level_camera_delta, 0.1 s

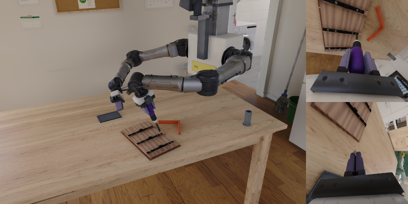R -234 661 1313, 20 63 -75, -23 -71 -66, 2. L -45 559 1091, 29 93 20, 74 -36 57, 34. Base. Camera 763, -2 43 90, 100 4 0

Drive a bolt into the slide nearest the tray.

R521493494488503486502 L500490500500500500467 B500500500
